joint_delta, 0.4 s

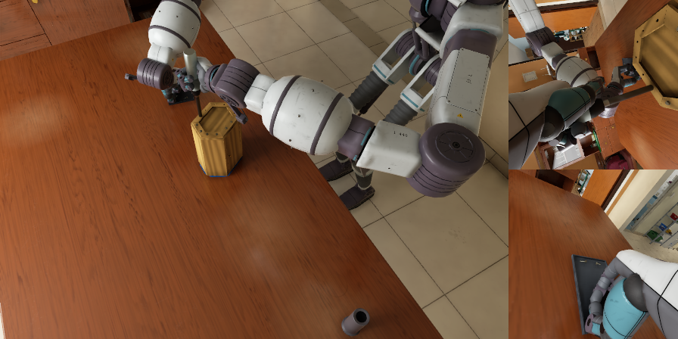R joints 111 33 -107 73 -94 106 -5, 757 -303 1, -1 -1 -100, -69 -72 2, 0, tips 24 49 133, 28 65 134, 9 55 83. L joints 113 44 -84 102 -70 28 76, 820 -28 317, 80 -44 -42, 52 85 8, 0, tips 85 -117 98, 31 -42 86, 7 -40 72. Torso joints 415. Base. Camera 962 710 1008, -26 -49 -83, -89 46 1

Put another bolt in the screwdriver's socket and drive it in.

R498499500497500499498500t501503499i500499500m500500500 L496500499500499498495500t498499501i500499494m500494498 B500500500
